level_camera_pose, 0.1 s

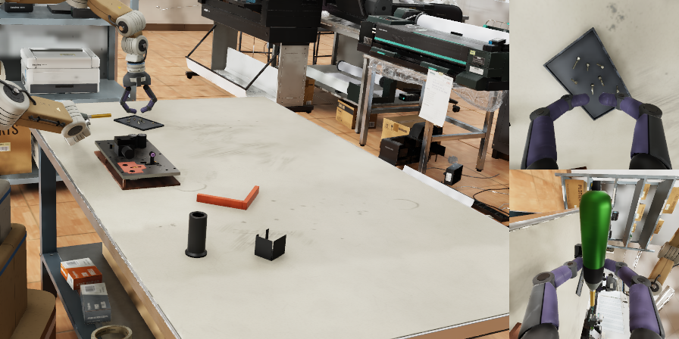R -505 607 2083, -31 15 94, -8 -99 13, 27, tips 0 -23 146, 0 21 145. L -340 660 2390, 8 100 3, 94 -9 34, 12, tips 0 15 130, 0 -14 131. Base. Camera 1457, 3 33 94, 100 -8 0
R374652771469515594492401513027t500500500i500500500 L415665847508600503594491534012t500500500i500500500 B500500500

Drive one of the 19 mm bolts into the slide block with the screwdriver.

R374652771469515594492401513012t500529487i500462479 L415666847508600503594491534007t500497499i500503498
